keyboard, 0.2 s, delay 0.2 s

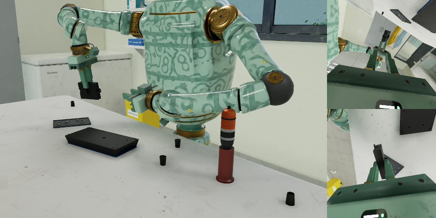R -291 219 1213, 12 99 12, -45 16 -88, 17. L -113 224 1052, -66 0 75, -73 27 -63, 24. Base. Camera 395, 0 25 97, 100 0 0

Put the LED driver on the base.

R> d35 r7 s31 k2 q18 l4 x17
